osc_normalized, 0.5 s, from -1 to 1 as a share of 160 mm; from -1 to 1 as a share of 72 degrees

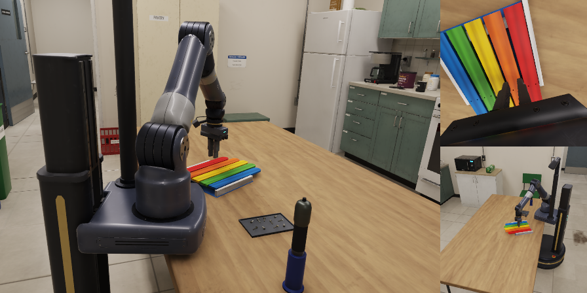R 208 487 82, -1 -1 -100, -71 71 0, 18. Base. Camera 167 -793 522, 5 95 -30, 100 -4 4

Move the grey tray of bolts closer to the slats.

[-0.024, -0.004, 0.008, 0.001, -0.004, 0.000, 0.67, -0.423, -0.145, 0.000]
